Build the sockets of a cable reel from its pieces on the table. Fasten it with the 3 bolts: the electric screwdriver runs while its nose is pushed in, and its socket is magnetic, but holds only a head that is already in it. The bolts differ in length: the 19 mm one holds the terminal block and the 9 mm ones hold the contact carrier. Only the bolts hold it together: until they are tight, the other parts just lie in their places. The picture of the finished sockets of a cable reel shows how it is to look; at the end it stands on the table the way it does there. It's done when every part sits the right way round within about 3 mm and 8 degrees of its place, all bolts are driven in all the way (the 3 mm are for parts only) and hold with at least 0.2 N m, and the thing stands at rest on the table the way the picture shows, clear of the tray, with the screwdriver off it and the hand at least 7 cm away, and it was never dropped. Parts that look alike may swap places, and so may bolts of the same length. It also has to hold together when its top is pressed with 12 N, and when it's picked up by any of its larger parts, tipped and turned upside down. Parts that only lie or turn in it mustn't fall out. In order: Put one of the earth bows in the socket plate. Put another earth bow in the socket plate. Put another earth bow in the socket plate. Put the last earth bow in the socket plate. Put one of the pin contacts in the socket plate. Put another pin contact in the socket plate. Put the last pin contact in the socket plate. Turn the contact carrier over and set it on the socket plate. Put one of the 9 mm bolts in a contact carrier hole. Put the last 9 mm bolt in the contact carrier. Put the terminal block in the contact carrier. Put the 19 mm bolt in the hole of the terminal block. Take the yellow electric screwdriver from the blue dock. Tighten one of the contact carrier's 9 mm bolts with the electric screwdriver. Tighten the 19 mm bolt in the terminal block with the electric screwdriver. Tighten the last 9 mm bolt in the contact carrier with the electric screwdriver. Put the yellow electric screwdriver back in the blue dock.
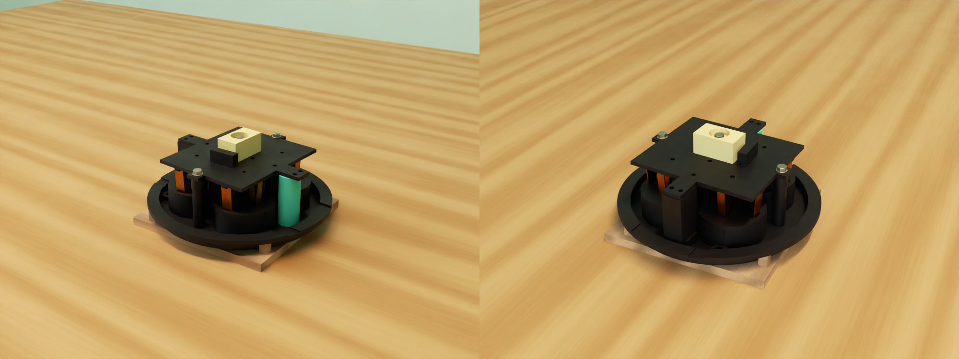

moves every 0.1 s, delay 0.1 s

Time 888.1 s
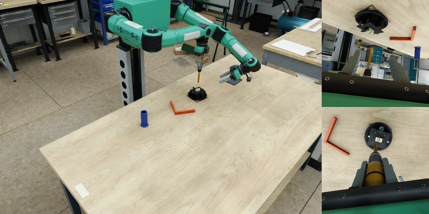C536 R559677607501600499556500583030e485616551 L593698600420558518478500403060e601652675

R459498465500526500500
R458498465500526501500
R458499466500525501500
R458499465500525500500e450498483
R459499466500526500500 Le497500494
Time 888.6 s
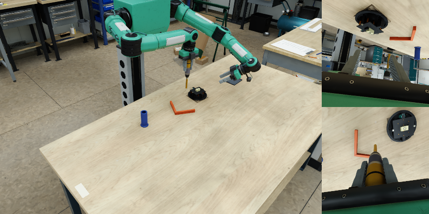C536 R537677589501600499588500548030e460616538 L593698600420558518478500403060e601652675

R460499467500526500500
R460498468500525500500
R459499468500525501500
R460498468500526501500
R460498469500525500500
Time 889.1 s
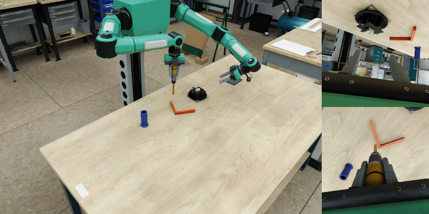C536 R516677571501600499600499502030e431615532 L593698600420558518478500403060e601652675

R461498469500524500500
R463498469500523500500
R466497471499521501500
R468497473499519501500
R470497476500517500500e467498508
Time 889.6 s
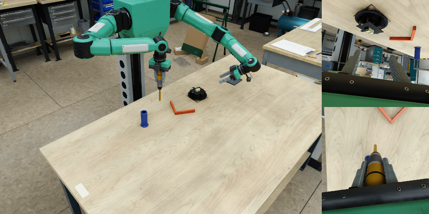C536 R496677554500600499591500460030e405616534 L593698600420558518478500403060e601652675

R471498477500516500500
R472499478500514500500
R474499479500513500500
R478498482499512500500
R482498486499510500500
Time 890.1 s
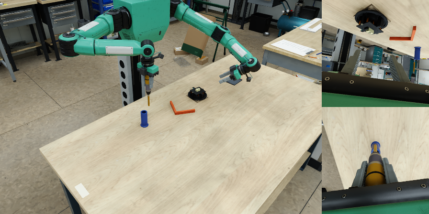C536 R481677541500600500577500436030e388616540 L593698600420558518478500403060e601651675

R487498491500507500500
R492498495500504500500
R496498498
hold
hold
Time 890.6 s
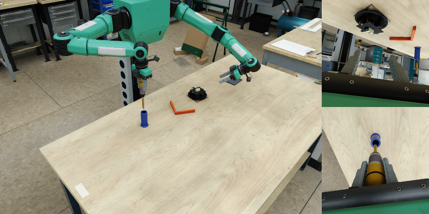C536 R475677535500600499569499427030e382616543 L593698600420558518478500403060e601651675

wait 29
R500499502
R501500502
R501502502
R501505501
R501506501
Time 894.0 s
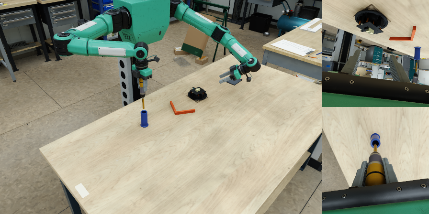C536 R475678535500600499569499427030e382617542 L593698600420558518478500403060e601651675

R501506502
R500506502
R499507502
R499507502500501500500
R499507502
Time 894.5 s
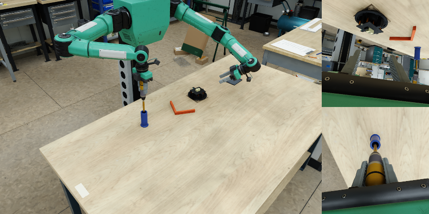C536 R475683536500600499569499428030e383618542 L593698600420558518478500403060e601651675

R500508502
R500510501
R500513501
R500516502
R500519503
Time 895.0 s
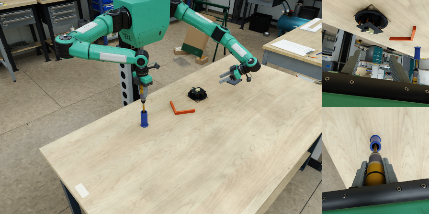C536 R475689535500600499568500427030e383620542 L593698600420558518478500403060e601651675

R501520503
R500519501
R500517500
R499513501
R499508502
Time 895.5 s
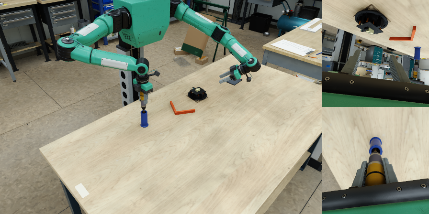C536 R475700536500600499568500427030e385623541 L593698600420558518478500403060e601651675

R500504502
R500502501
hold
hold
hold
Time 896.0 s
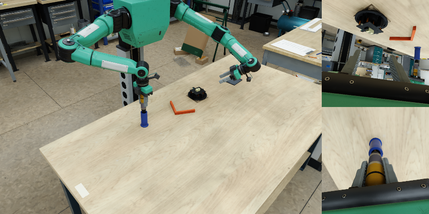C536 R475703536500600499568500427030e385624541 L593698600420558518478500403060e601651675

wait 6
R500499502
R500501502
R500502502
R500502501
R500502501
R500501502
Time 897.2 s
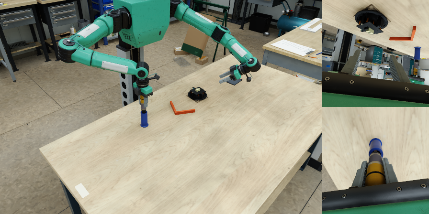C536 R475704536500600499568500427030e385625541 L593698600420558518478500403060e601651675

R500501502
R500501502
R500501502
R500501502
R499501503
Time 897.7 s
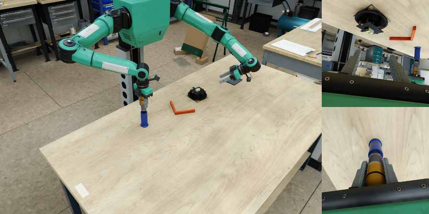C536 R475706536500600499568499427030e386625541 L593698600420558518478500403060e601651675

R499502503e505498498
R500498502500500500500e503501499
hold
hold
hold
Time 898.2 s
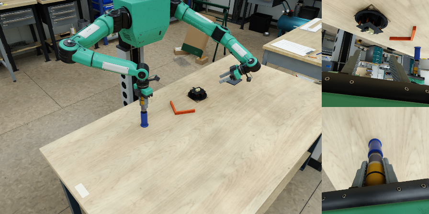C536 R475706536500600498568499427030e386625541 L593698600420558518478500403060e601651675

hold
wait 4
R500499502500500500516
hold
hold
R499499501
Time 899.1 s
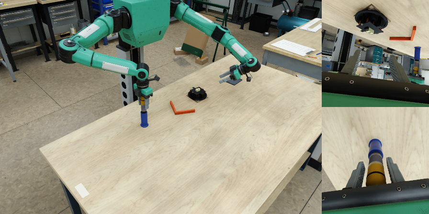C536 R475706536500600498568499427046e386625541 L593698600420558518478500403060e601651675

hold
hold
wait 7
R500497502
R500496502
R500492502
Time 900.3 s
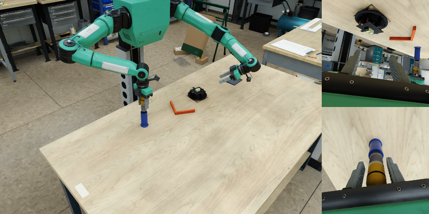C536 R475706536500600498568499427046e385625541 L593698600420558518478500403060e600651675

R500488502
R500483502
R500479502
R501474501
R501470501
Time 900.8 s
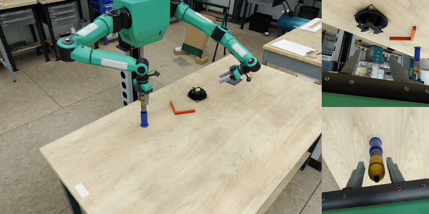C536 R475698536500600498568499427046e384623542 L593698600420558518478500403060e600651675

R500468501
R499468501
R500468501
R500469502
R500476502
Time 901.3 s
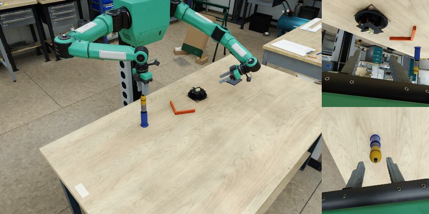C536 R475682536500600498568499427046e382620542 L593698600420558518478500403060e600651675

R500484501
R501491501
hold
R500499501
hold
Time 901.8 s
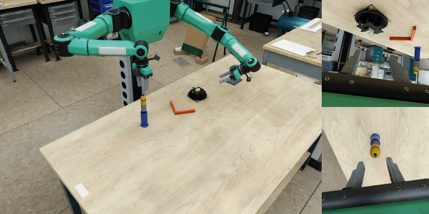C536 R475676536500600498568499427046e382618542 L593698600420558518478500403060e600651675

hold
hold
hold
hold
hold
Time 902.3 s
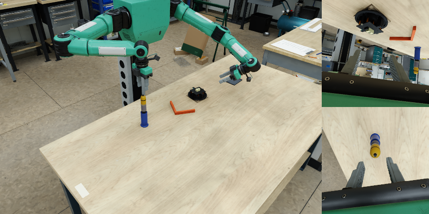C536 R475676536500600498568499427046e382618542 L593698600420558518478500403060e600651675

hold
hold
hold
hold
hold
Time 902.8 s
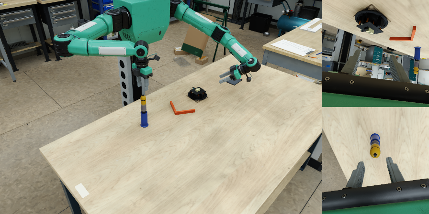C536 R475676536500600498568499427046e382618542 L593698600420558518478500403060e600651675

done
